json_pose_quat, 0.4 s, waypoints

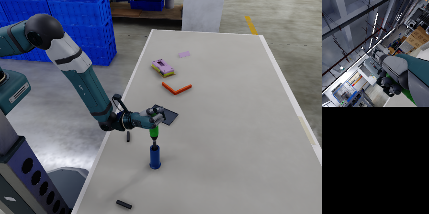R 40 -684 1043, 54 -83 16, -84 -51 19, 0, tips 65 96 80, 22 34 65, 5 31 59. Base. Camera -522 -731 1551, 74 10 -66, 13 -99 0
{"arm": {"position": [0.040, -0.684, 1.043], "rotation": [0.428, 0.597, -0.252, 0.630], "gripper": 0.000, "thumb": [0.065, 0.096, 0.080], "index": [0.022, 0.034, 0.065], "middle": [0.005, 0.031, 0.059]}, "base": [0.000, 0.000, 0.000]}

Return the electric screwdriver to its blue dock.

{"arm": {"position": [0.040, -0.683, 0.993], "rotation": [0.427, 0.599, -0.252, 0.629], "thumb": [0.065, 0.095, 0.080], "index": [0.022, 0.037, 0.060], "middle": [0.005, 0.036, 0.055]}}
